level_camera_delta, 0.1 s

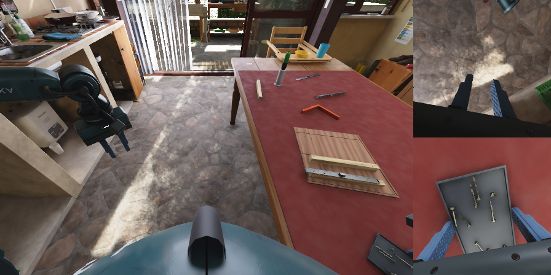R 508 517 46, 1 100 1, 77 -1 64, 96. L -259 360 309, 0 100 0, -77 0 -64, 31. Base. Head 0 45. Camera 530, 0 71 71, 100 0 0

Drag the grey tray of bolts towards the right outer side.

R489499509502495500490 L500500500 B500500500 E501500
